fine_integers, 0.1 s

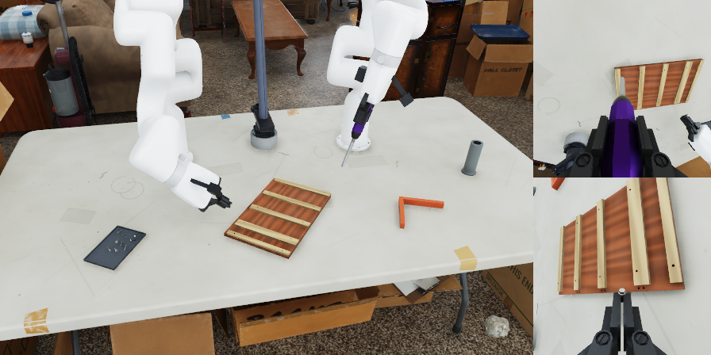R 446 -199 87, 0 74 -68, 60 -54 -59, 2. L 397 207 296, -1 -26 -97, 75 -64 16, 27. Camera 1471 -266 861, -81 15 -56, 18 98 0
44557,-19922,8686,-22171,-7384,-3219,221,39654,20749,29565,26459,12003,-1661,2734

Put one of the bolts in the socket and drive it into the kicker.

43909,-16753,8562,-20083,-10991,-5411,116,40670,15661,28849,26748,10278,-1541,150
